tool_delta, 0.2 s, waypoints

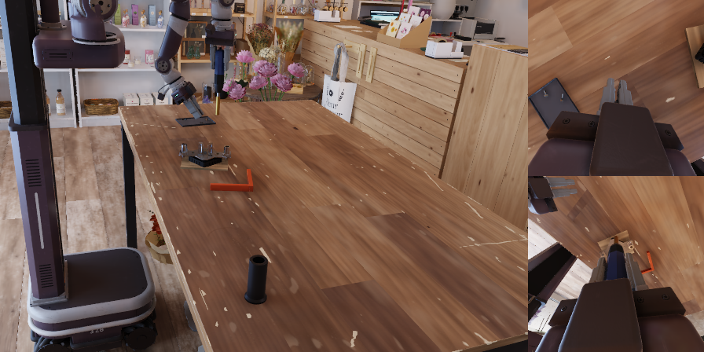R -124 350 1689, 0 100 2, 99 1 -15, 35. L -213 577 1857, 59 80 -5, -29 15 -95, 9. Base. Camera 1426, 3 40 91, 100 -7 0

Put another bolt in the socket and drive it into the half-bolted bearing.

R527517487500501500489 L473448488510487492501 B500500500
